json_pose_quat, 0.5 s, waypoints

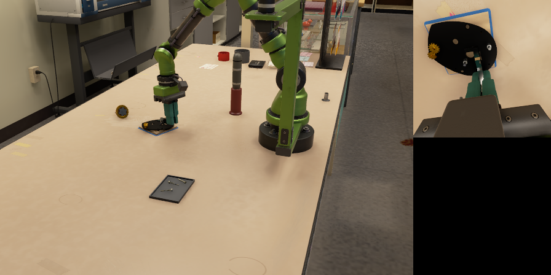R 372 38 37, -8 3 -100, -41 -91 1, 7. Camera -180 1260 576, 30 -86 -41, -94 -33 0
{"arm": {"position": [0.372, 0.038, 0.037], "rotation": [0.006, -0.977, 0.210, 0.043], "gripper": 0.007}}

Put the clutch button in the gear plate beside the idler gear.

{"arm": {"position": [0.372, 0.038, 0.035], "rotation": [0.007, -0.976, 0.210, 0.054], "gripper": 0.004}}
